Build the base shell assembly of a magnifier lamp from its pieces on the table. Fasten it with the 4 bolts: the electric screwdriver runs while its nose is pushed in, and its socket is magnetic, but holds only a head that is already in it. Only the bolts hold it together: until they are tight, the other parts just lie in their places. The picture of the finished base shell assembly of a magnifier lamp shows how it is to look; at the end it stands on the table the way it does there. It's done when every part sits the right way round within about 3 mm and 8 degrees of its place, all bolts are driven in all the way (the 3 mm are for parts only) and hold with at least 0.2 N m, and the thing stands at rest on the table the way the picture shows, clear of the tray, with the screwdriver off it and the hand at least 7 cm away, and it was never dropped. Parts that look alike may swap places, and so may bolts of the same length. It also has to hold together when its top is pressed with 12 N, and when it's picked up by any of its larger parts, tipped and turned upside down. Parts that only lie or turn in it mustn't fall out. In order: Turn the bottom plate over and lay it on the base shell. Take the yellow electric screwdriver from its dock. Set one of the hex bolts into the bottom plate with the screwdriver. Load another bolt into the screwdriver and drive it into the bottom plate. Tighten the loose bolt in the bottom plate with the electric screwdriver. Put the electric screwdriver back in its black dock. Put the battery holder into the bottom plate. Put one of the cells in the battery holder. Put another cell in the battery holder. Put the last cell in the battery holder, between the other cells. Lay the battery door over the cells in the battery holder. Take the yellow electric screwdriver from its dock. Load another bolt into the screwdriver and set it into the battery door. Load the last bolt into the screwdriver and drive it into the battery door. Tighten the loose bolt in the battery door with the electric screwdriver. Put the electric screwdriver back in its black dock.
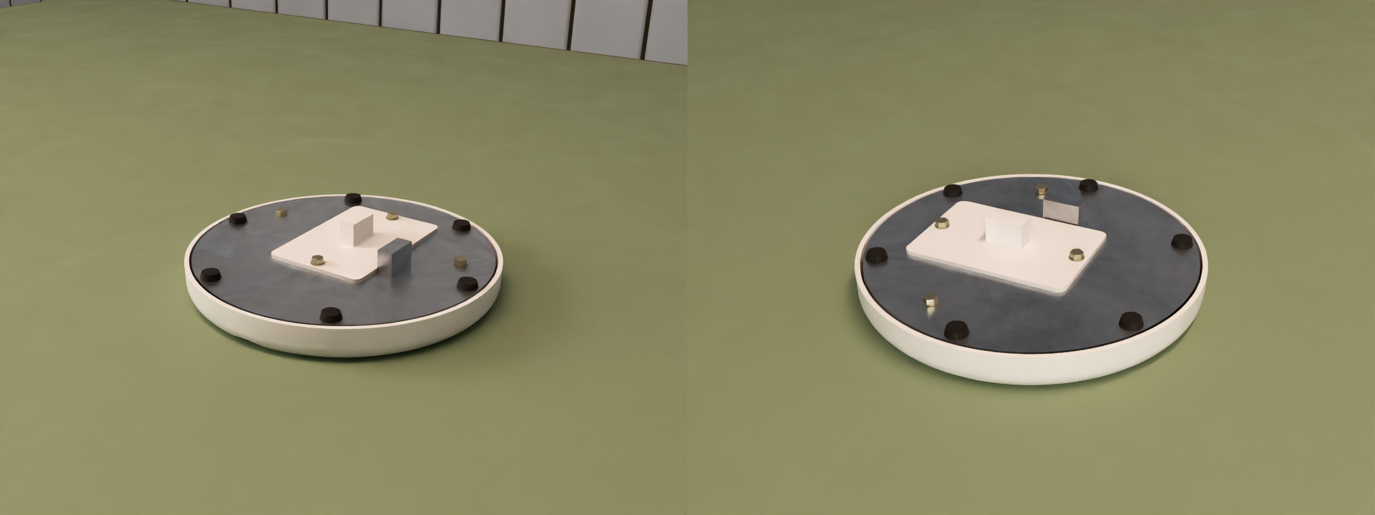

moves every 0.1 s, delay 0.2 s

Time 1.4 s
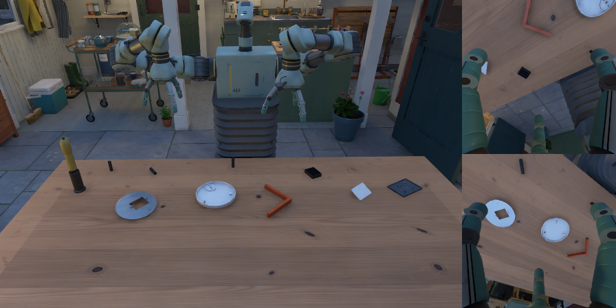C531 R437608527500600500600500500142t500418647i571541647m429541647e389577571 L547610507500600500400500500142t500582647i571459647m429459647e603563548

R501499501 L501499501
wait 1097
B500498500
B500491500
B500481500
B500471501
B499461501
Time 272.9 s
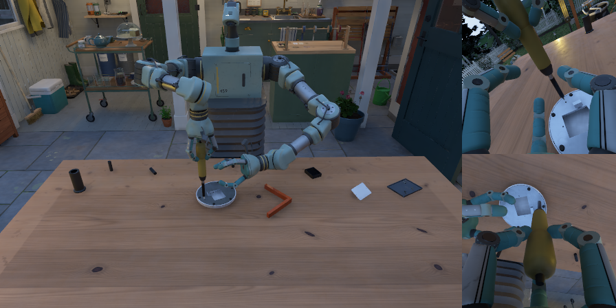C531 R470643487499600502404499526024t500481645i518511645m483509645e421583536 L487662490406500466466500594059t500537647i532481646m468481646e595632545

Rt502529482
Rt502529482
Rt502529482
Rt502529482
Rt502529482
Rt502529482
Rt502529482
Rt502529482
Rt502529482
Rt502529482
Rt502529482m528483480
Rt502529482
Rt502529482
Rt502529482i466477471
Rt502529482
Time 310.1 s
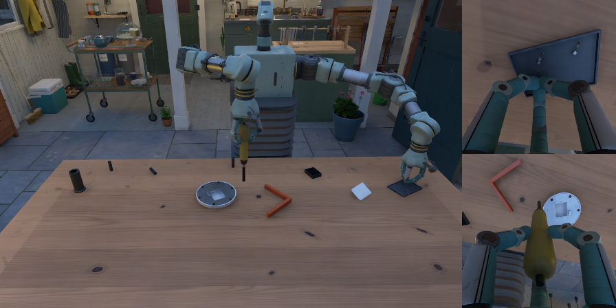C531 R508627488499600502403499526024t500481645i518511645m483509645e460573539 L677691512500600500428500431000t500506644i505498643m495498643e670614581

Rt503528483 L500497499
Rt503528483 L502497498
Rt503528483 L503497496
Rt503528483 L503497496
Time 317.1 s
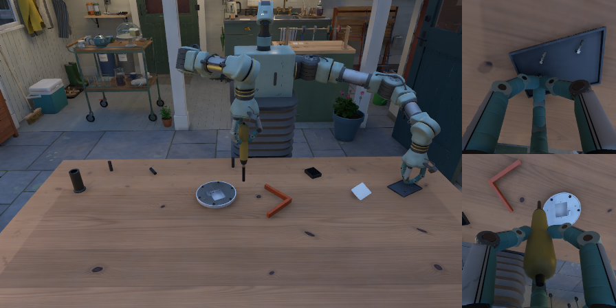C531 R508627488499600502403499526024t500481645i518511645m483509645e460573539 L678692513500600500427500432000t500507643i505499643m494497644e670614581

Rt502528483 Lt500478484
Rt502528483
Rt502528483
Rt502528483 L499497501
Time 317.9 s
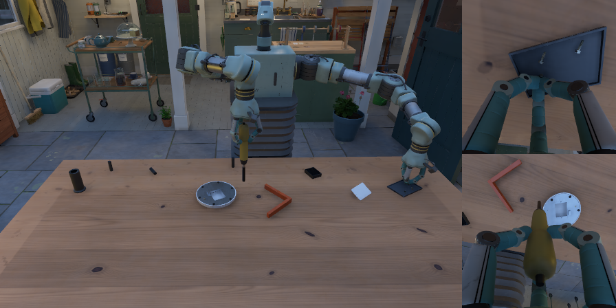C531 R508627488499600502403499526024t500481645i518511645m483509645e460573539 L678692513500600500427500432000t500505643i505499643m495496643e670614581

Rt502528483 L499478502
Rt502528483 L500483502
Rt502528483
Rt502528483
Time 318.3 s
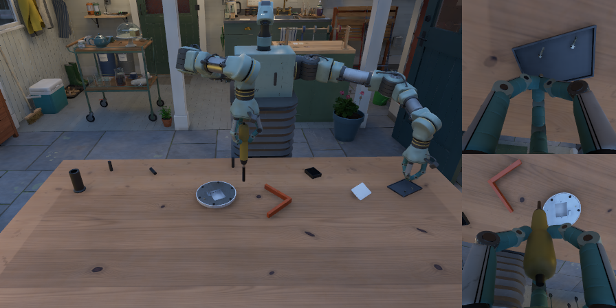C531 R508627488499600502403499526024t500481645i518511645m483509645e460573539 L678687513500600500427500432000t500505643i505499643m495496643e671612582

Rt502528483
Rt502528483
Rt502528483
Rt502528483
Rt502528483
Rt502528483
Rt502528483
Rt502528483
Rt502528483
Rt502528483
Rt502528483
Rt502528483
Rt502528483
Rt502528483
Rt502528483
Rt502528483
Rt502528483 L499495501
Rt502528483 L499491501
Rt502528483 L499486501
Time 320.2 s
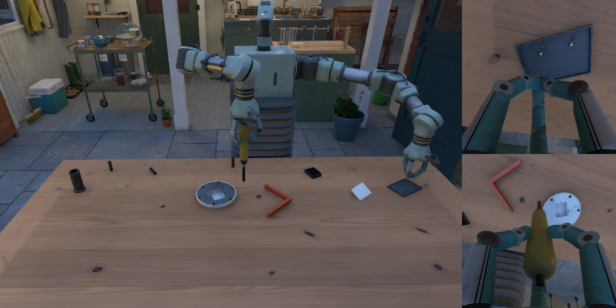C531 R508627488499600502403499526024t500481645i518511645m483509645e460573539 L678685513500600500427500432000t500505643i505499643m495496643e671611583

Rt502528483 L499483501
Rt502528483 L498482501
Rt502528483 L498483501
Rt502528483 L498487502
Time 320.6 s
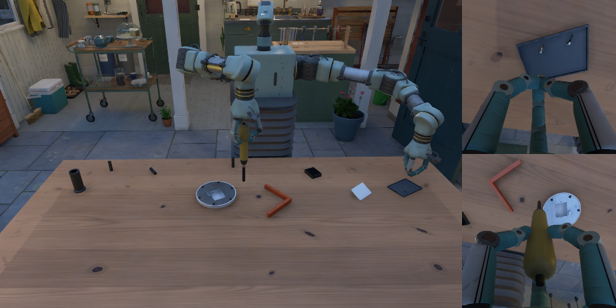C531 R508627488499600502403499526024t500481645i518511645m483509645e460573539 L678682513500600500427500432000t500505643i505499643m495496643e672609583

Rt502528483 L499492502
Rt502528483
Rt502528483
Rt502528483
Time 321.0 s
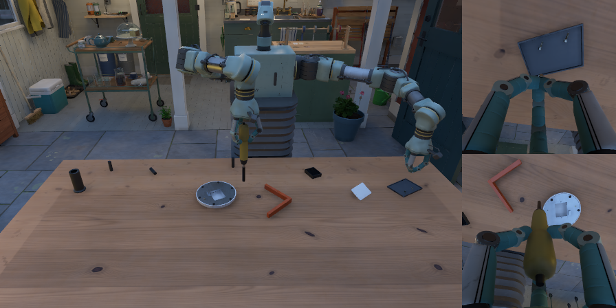C531 R508627488499600502403499526024t500481645i518511645m483509645e460573539 L678677513500600500427500432000t500505643i505499643m495496643e672608584

Rt502528483
Rt502528483
Rt502528483 B500498500
Rt502528483 B500489500
Rt502528483 B500474500
Rt502528483 B500458500
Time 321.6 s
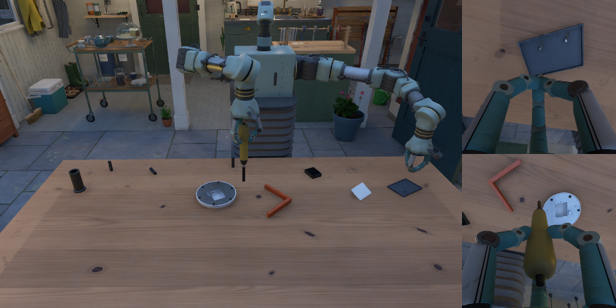C531 R508627488499600502403499526024t500481645i518511645m483509645e460573539 L677677513500600500427500432000t500505643i505499643m495496643e672608584

Rt502528483 B500446500
Rt502528483 B500440499
Rt502528483 B500441499
Rt502528483 B500449499
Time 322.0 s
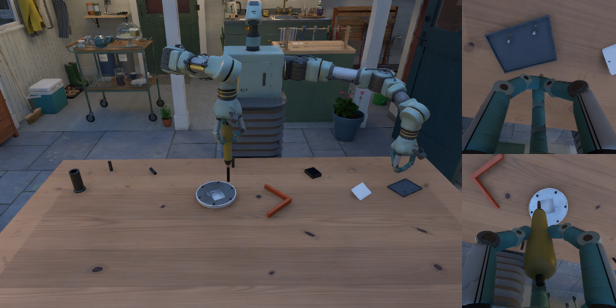C531 R490627488499600502403499526024t500481645i518510645m483509645e445573539 L660677513500600500427500432000t500505643i505499643m495496643e658607584

Rt502528483 B500461500
Rt502528483 B500478500
Rt502528483
Rt502528483
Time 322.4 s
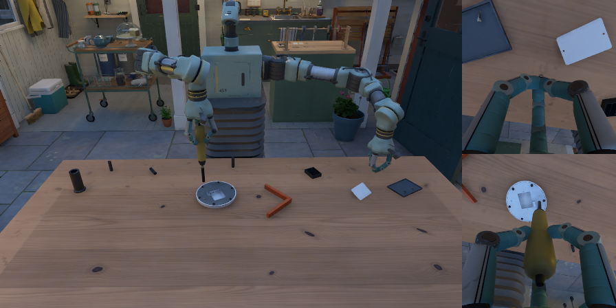C531 R470627488500600502403499526024t500481645i518510645m483509645e425573539 L641676513501600500427501432000t500505643i505500643m495496643e636608583

Rt502528483
Rt502528483
Rt502528483
Rt502528483
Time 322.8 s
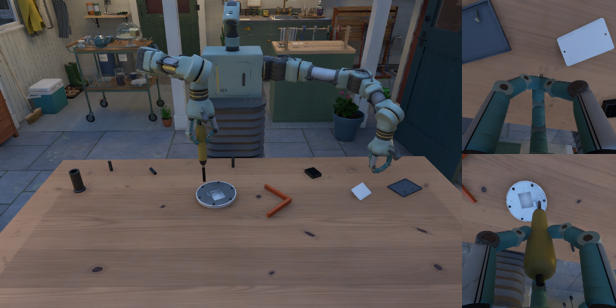C531 R472627488499600502403498526024t500481645i518510645m483509645e423573539 L641678513500600500427500432000t500505643i505500643m495496643e635608583

Rt502528483
Rt502528483
Rt502528483
Rt502528483
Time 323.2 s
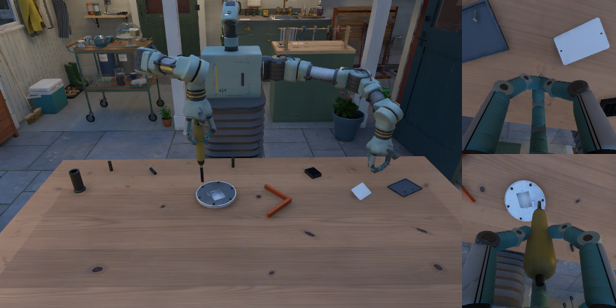C531 R470627488500600502403499526024t500481645i518510645m483509645e422573539 L640677513500600500427500432000t500505643i505500643m495496643e635608583

Rt502528483
Rt502528483
Rt502528483
Rt502528483
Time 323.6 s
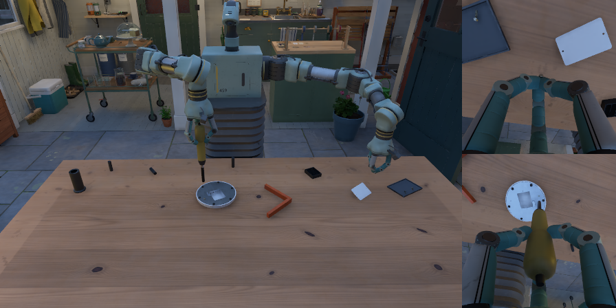C531 R470627488499600502403499526024t500481645i518510645m483509645e423573539 L640677513500600500427500432000t500505643i505500643m495496643e635608583

Rt502528483
Rt502528483
Rt502528483
Rt502528483
Rt502528483i467477473
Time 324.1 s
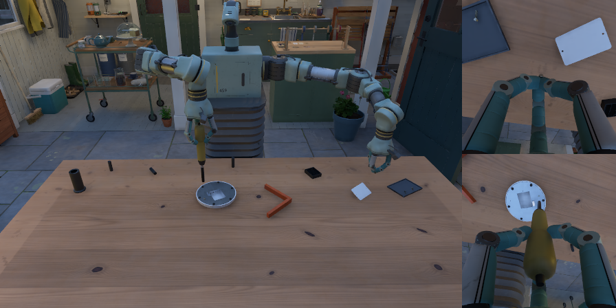C531 R470627488499600502403499526024t500481645i518510645m483509645e423573539 L640677513500600500427500432000t500505643i505500643m495496643e635608583

Rt502528483
Rt502528483
Rt502528483m528484479
Rt502528483
Rt502528483
Rt502528483m528484480
Rt502528483
Rt503528483
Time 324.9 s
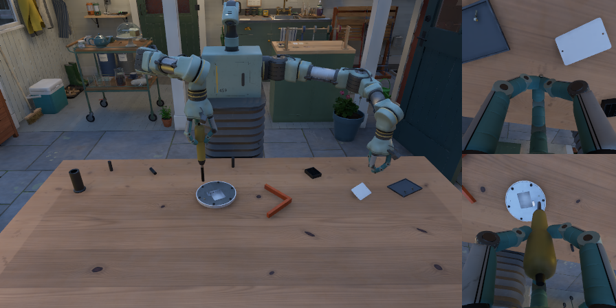C531 R470627488499600502403499526024t500481645i519510645m484509645e423573539 L640677513500600500427500432000t500505643i505500643m495496643e635608583

Rt503528483
Rt503528483
Rt503528483
Rt503528483
Rt503528483
Rt503528483m528483480
Rt503528483
Rt503528483
Rt503528483
Rt503528483
Rt503528483
R500496503t503528483 L499496502
R501494504t503528483 L499493502
R504491509t503528483 L497488502
R508489517t503528483 L494483502499501501500
R516489529t503528483 L485481503499504504500
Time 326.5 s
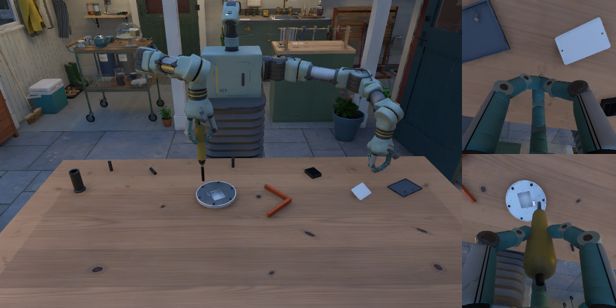C531 R471626488499600502403499526024t500481645i519510645m484509645e423572539 L640676513500600500427500432000t500505643i505500643m495496643e635608583

R523490540t503528483 L475482504497508507500
R529491548t503528483 L461488506496512510500
R532493551t503528483 L449495507494515512500
R533494553t503528483 L441500509493518514500
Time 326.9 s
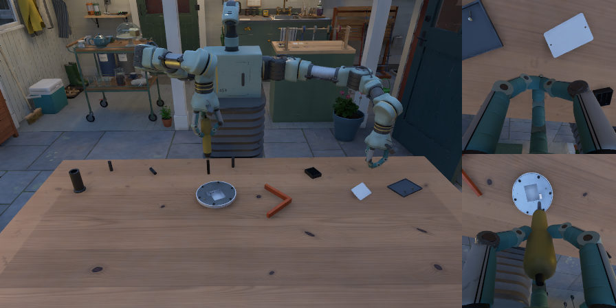C531 R476624497499600502403499526023t500481645i519510645m484509645e422570540 L635671513495600498423495436000t500505643i505500643m495496643e636606585

R534495555t503528483i466477473 L437501510491519516500
R532495552500500499500t503528483 L436501511490519516500
R528494547t503528483 L435501512489519516500
R522494536t503528483 L435501512488519516500
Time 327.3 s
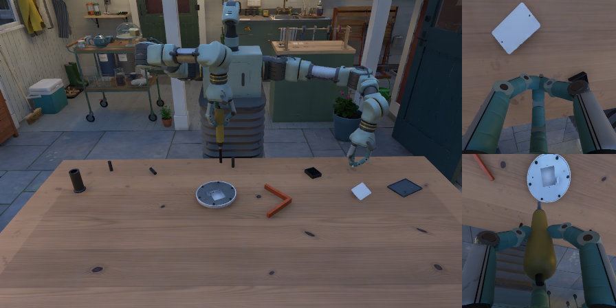C531 R488622515499600502403499526023t500481645i519510645m484509645e423568540 L616671516479597493414478454000t500505643i505500643m495496643e637607590

R516495526t503528483 L436502512487519516500
R510497516t503528483 L437503512486518515500
Rt503528483 L437503511485517515500
Rt503528483 L437503511485517514500
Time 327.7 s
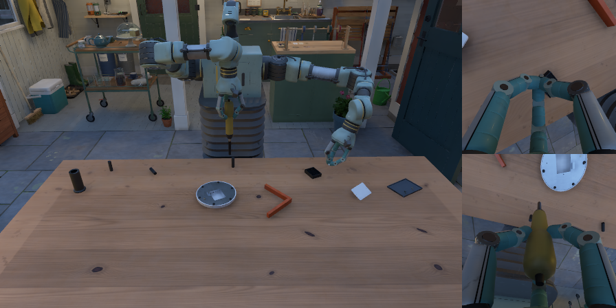C531 R496621526500600502403499526023t500481645i518510645m484509645e427568540 L594672519460591487412458478000t500505643i505500643m495496643e639610594

Rt503528483m527483480 L437502511484516514500
Rt503528483 L436502511483515513500e497511495
Rt503528483 L435502510482515513500
Rt503528483i466477472 L434503510482514513500
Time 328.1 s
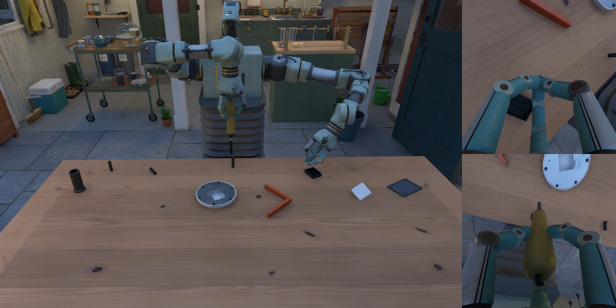C531 R496621528500600502403499526023t500481645i518510645m484509645e428568540 L575673522445582482417444500000t500505643i505500643m495496643e639613595

Rt503528483 L434504511481514513500
Rt503528483 L434505511480513513500
Rt503528483 L434504510479512513500
Rt503528483 L434504510479511513500e484530479
